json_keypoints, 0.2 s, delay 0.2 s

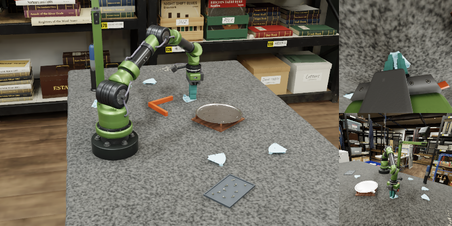R 397 392 775, 0 0 -100, -6 -100 0, 13. Camera -90 -1337 1534, 19 88 -43, 98 -21 1
{"arm": {"points": [397.2, 392.6, 895.1, 398.3, 409.0, 775.0, 396.4, 375.6, 775.1]}}

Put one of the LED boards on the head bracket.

{"arm": {"points": [397.1, 392.6, 903.0, 398.2, 407.6, 783.0, 396.4, 376.8, 783.1]}}
